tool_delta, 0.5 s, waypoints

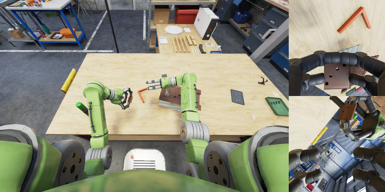R 15 511 414, -97 25 2, -20 -72 -67, 45, tips 18 -31 130, 18 31 130, -18 31 130, -18 -31 130. L -104 577 349, 50 81 31, 23 -46 86, 0, tips 18 9 129, 18 -1 129, -18 -24 129, -18 26 130. Base. Camera 769, 0 84 55, 100 0 0

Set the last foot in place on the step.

R485554512478481495501i500500500m500501500r500500500 L442591472464448505501t500485490i500523481m500526486r500473485 B500500500
